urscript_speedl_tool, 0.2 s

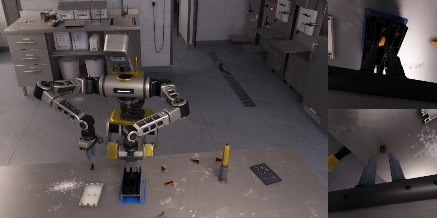R -381 1011 1293, 0 100 0, -36 0 -93, 26. L -156 984 1160, -1 100 1, 100 1 2, 23. Base. Camera 1864, 0 49 87, 100 0 0

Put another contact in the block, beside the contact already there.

speedl(in_tool([-0.001, -0.006, 0.121, 0.00, 0.00, 0.00]), a=5) # right
rq_move(194) # right
speedl(in_tool([0.023, 0.085, -0.109, 0.90, 0.56, -0.55]), a=5) # left
rq_move(195) # left
set_base([0.000, 0.000, 0.00])
